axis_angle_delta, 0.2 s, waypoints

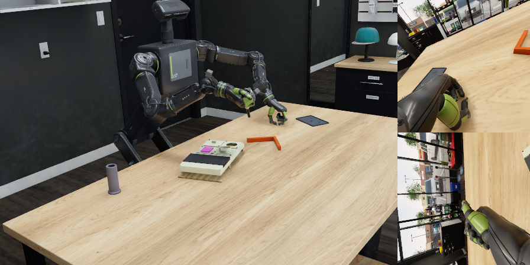R 751 -256 298, 78 56 27, 58 -51 -64, 0, tips 57 99 78, 22 32 66, 5 28 63, -11 27 62, -28 38 71. L 570 176 -3, 10 -24 -97, -98 -19 -5, 1, tips 18 -35 107, 18 -59 108, 6 -43 74, -10 -40 66, -21 -39 59. Base. Camera 1712 -1724 731, -62 71 -32, 76 64 -6

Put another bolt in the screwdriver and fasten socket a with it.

right position: 0.0 0.0 0.0; rotation: 0.12 0.99 -0.02 0.3; thumb: 0.1 0.0 0.0; index: 0.0 0.3 -0.4; middle: 0.0 0.5 -0.5; ring: 0.0 0.3 -0.5; little: 0.0 0.0 -0.2
left position: 0.0 0.0 -0.5; gripper: 0.1; thumb: 0.0 0.0 0.0; index: 0.0 0.0 0.0; middle: 0.0 0.0 0.0; ring: 0.0 0.0 -0.1; little: 0.0 0.0 0.0
